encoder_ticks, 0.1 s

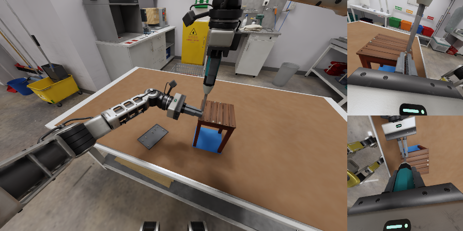R joints 116 28 -94 86 -68 100 -15, 458 -113 371, 1 -1 -100, 96 -27 1, 34. L joints 58 14 -64 64 -45 65 -86, 464 -104 211, -30 -94 -16, -95 30 0, 5. Torso joints 413. Base. Head 0 44. Camera 122 0 530, 72 0 -70, 0 -100 0
3368,2368,975,3027,1274,3181,1874,34,2707,2204,1314,2771,1532,2785,1073,5,413,0,0,2048,2047,2550

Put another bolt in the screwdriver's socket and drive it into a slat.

3375,2366,979,3011,1278,3194,1865,1,2708,2204,1311,2770,1528,2784,1074,8,413,0,0,2048,2047,2549
